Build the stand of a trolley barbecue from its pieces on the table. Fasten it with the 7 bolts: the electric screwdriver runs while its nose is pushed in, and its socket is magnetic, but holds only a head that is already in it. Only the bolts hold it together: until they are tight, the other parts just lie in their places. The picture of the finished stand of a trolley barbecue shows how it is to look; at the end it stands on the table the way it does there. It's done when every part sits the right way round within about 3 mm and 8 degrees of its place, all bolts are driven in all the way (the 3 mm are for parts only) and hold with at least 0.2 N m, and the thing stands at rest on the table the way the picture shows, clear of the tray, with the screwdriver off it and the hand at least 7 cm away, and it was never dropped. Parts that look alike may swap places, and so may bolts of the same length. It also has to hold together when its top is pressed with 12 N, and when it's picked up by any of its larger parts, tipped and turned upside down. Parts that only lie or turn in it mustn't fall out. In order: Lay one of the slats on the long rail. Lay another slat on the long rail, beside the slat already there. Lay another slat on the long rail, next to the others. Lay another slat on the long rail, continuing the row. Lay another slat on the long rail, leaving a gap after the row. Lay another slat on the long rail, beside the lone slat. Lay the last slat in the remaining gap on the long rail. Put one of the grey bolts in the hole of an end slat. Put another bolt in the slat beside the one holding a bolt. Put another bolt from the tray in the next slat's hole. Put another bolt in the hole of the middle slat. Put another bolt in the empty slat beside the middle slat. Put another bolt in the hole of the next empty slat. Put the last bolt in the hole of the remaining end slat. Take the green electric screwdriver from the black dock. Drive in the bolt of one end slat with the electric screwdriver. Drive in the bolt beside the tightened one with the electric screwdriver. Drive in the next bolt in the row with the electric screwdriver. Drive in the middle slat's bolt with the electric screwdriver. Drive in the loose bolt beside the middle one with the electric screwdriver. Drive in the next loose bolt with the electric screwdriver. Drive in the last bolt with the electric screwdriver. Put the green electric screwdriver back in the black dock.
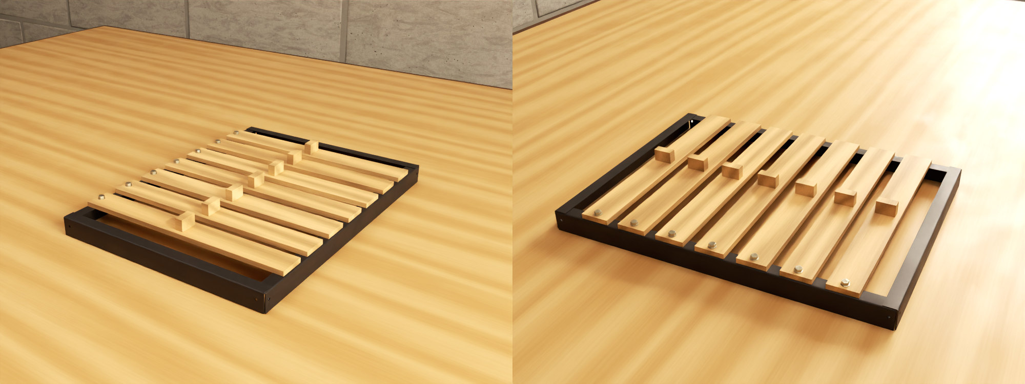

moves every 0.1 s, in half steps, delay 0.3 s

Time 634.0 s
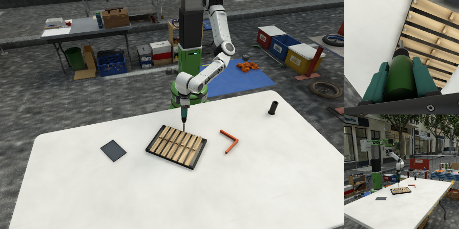C543 R511711479500600500507500400037e570642535

R500500500
R500500500
R500500500
R500502500
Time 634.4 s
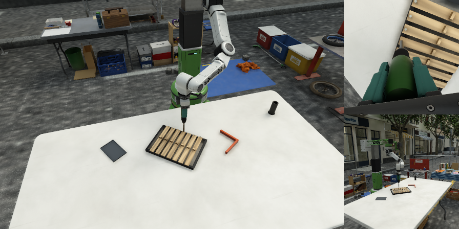C543 R511712479500600500507500400037e570642535

R500502503
R502504501
R502508501
R500510500
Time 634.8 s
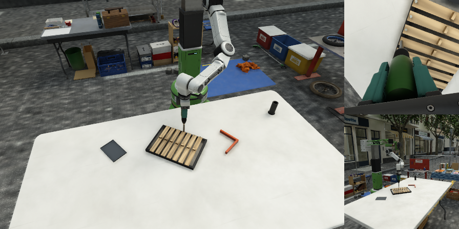C543 R511713479500600501507501400037e570642536

R500510500
R500510500
R500510500
R499510502
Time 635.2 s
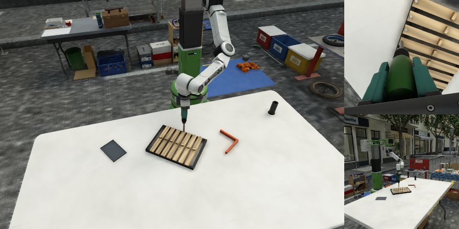C543 R511713479500600500507500400037e570643536

hold
R500510503
hold
R502510501
